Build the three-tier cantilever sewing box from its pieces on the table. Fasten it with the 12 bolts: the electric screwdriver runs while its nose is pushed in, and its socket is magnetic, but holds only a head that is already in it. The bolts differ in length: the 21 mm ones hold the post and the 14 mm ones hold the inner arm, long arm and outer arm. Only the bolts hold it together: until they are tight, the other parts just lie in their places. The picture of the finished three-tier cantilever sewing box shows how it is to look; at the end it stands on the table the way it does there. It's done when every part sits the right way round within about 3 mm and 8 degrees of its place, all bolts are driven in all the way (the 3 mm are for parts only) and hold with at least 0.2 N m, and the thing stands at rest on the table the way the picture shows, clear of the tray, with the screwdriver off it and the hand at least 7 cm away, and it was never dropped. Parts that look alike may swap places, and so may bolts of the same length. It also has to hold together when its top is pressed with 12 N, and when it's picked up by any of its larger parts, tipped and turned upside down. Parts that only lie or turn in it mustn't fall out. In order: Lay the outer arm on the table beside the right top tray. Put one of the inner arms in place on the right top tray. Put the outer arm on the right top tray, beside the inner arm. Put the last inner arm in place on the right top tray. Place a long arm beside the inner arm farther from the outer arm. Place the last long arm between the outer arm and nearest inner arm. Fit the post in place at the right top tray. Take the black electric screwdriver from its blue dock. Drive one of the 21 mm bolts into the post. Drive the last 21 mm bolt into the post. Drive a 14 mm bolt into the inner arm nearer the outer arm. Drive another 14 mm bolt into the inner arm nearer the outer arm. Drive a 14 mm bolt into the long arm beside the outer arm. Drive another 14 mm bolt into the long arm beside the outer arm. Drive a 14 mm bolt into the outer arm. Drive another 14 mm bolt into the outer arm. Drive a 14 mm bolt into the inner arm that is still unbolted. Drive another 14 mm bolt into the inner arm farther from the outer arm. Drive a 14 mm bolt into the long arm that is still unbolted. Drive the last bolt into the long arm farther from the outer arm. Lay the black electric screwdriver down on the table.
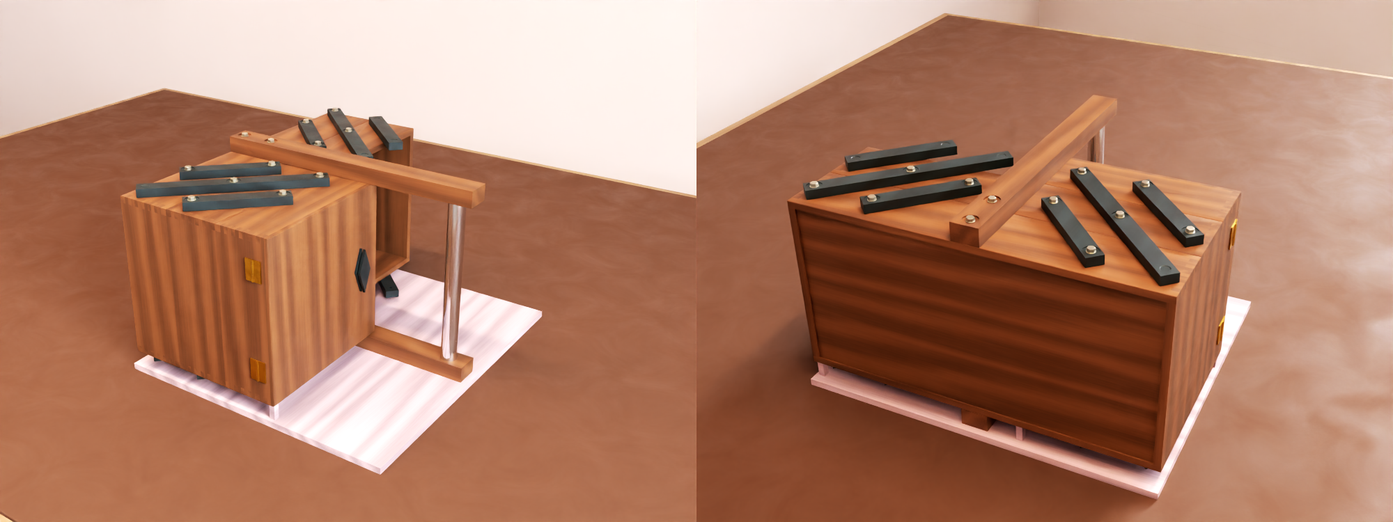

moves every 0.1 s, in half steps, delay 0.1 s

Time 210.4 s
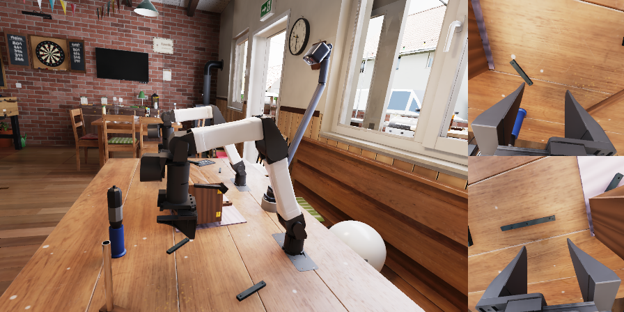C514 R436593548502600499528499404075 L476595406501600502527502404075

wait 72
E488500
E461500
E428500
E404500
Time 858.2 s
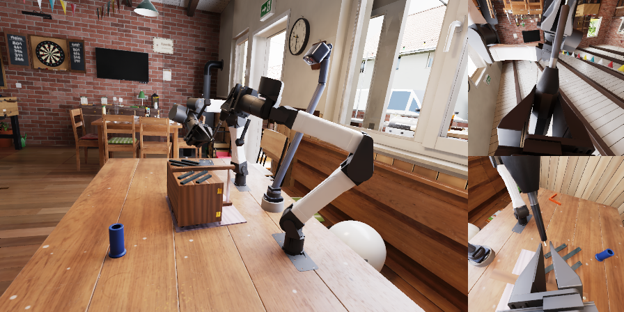C514 R484539477545544423431462438014 L488512475439486578425479437034

R495492508498500502500
R492478519492494499500
R476476522486494503500
R452482517483494508500
R423506490478496522500
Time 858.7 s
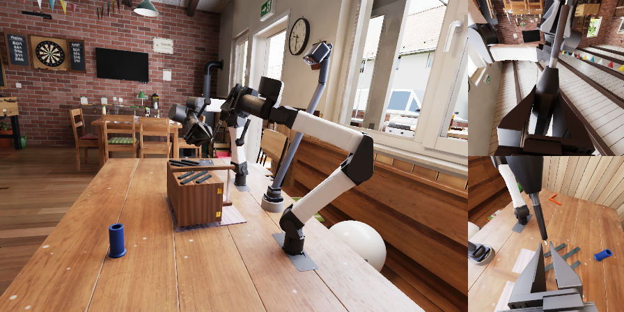C514 R481537479545543421433458439014 L488512475439486578425479437034

R398538460476498536500
R386556434471500547500 L496430481510488521500
R379558420464500557500 L475440473513478511500
R376552415460502562500 L445452462516466500500
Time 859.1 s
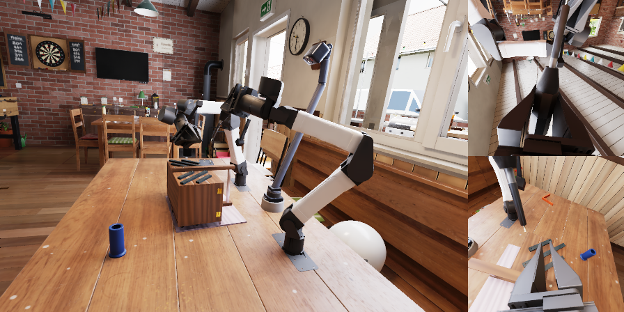C514 R469543473540541418438446443014 L488512475438487577426479436034

R374544415455504566500 L419466450519454490500
R382546416456506562500 L400474440520444484500
R394556417460506556500 L388480433520438482500
R402562418461506552500 L388482431520436482500
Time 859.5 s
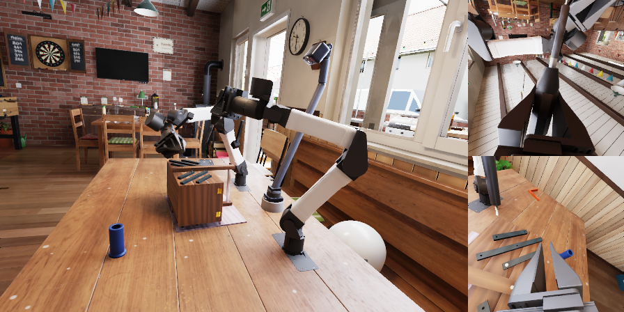C514 R455551463531535412453425454014 L476518470423496564436491423034

R407562420463508551500 L388482431518436486500
R409552429463510549500 L393482429517436490500
R407534440463512549500 L399480430517440496500
R418522454468510543500 L410484437514446503500
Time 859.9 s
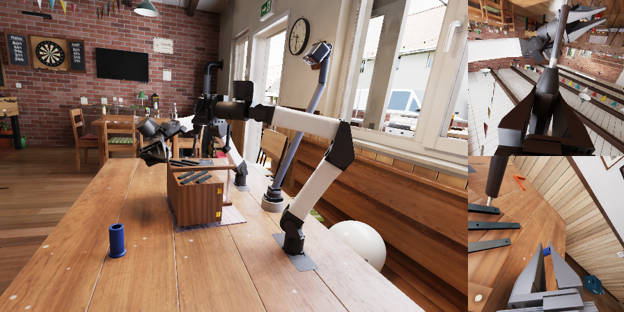C514 R444558454523526406470410468014 L461527464410510543457501410034

R433514463472510535500 L423486446513456511500
R447510471479508526500 L450470461514470520500
R458504476484506520500 L475448471515482530500
R466500482 L490438481
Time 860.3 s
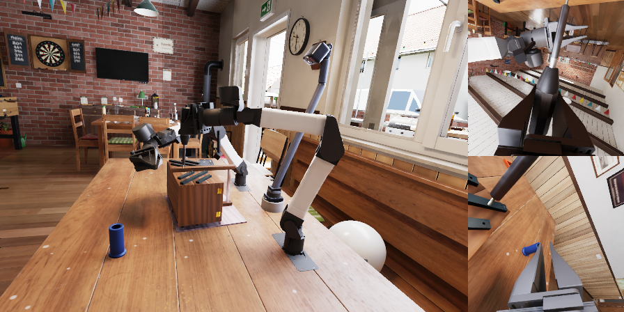C514 R438561450518520404480405477014 L453536458405517528472503404034

L495434487
L499426492
R480504494496504504500
R480504494
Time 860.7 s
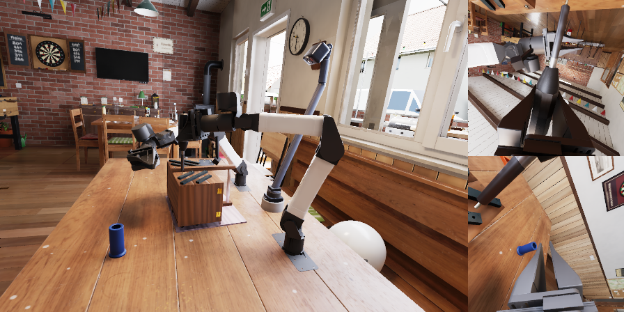C514 R437560449517518403484403480014 L452540457406519527473504404034

hold
hold
hold
hold
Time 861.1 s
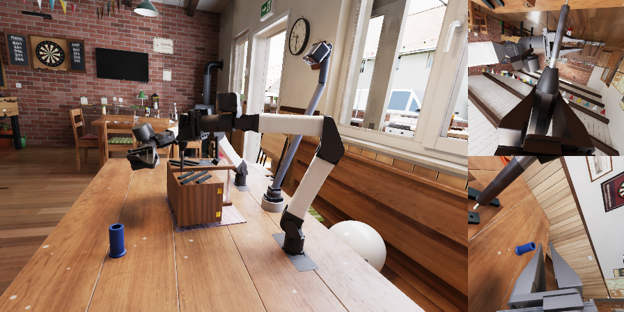C514 R437560449517517403485403480014 L452539457405517527473504404034

hold
hold
hold
hold
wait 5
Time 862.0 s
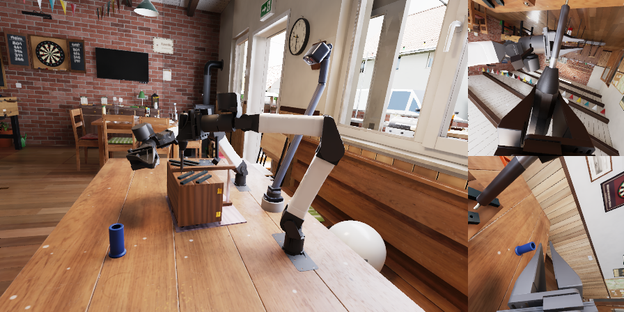C514 R437560449517517403485403480014 L452539457405517527473504404034

hold
hold
hold
hold
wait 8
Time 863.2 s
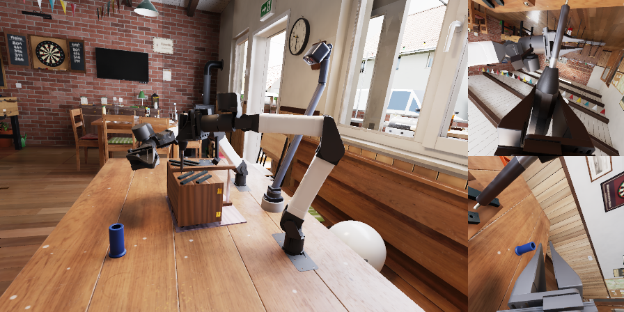C514 R437560449517517403485403481014 L452539457405517527473504404034

hold
hold
hold
hold
hold
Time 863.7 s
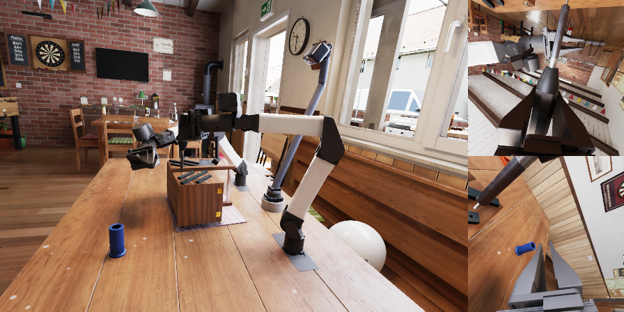C514 R437560449517517403485403481014 L452539457405517527473504404034

hold
hold
hold
hold
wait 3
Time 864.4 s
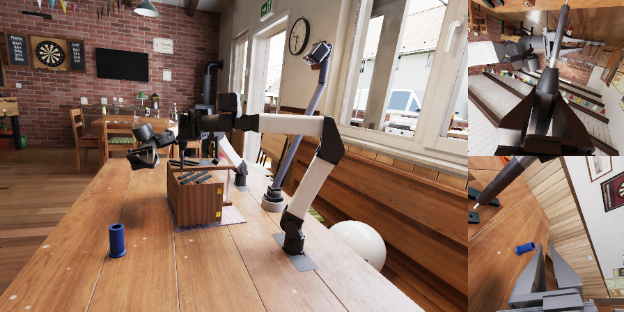C514 R437560449517517403485403481014 L452539457405517527473504404034

hold
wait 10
L494412495509498533500
L482420502507500531500
L475426506505500529500
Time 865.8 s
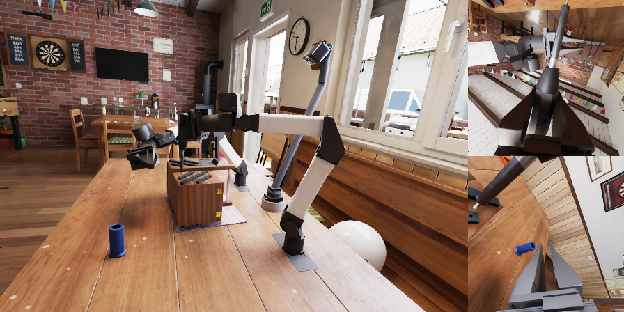C514 R437560449517517403485403481014 L452539457405517527473504404034

L473432505503500526500
L473436505
L475434506
L480432504505500527500
